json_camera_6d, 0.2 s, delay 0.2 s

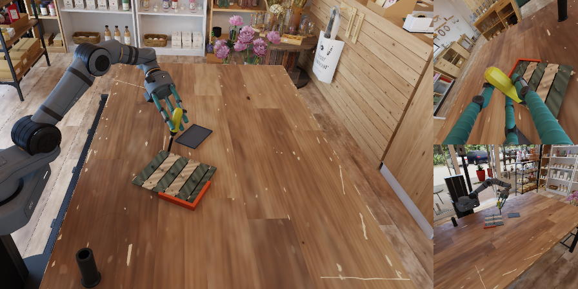R -129 -71 1142, 45 84 -29, -80 25 -54, 45. Base. Camera 802, 6 -80 -60
{"arm": {"position": [-0.129, -0.071, 1.142], "rotation": [0.383, -0.477, -0.791, -0.804, 0.249, -0.540], "gripper": 0.045}, "base": [0.000, 0.000, 0.000]}

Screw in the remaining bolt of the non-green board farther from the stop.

{"arm": {"position": [-0.136, -0.087, 1.144], "rotation": [0.222, -0.623, -0.750, -0.819, 0.298, -0.491], "gripper": 0.030}, "base": [0.000, 0.000, 0.000]}
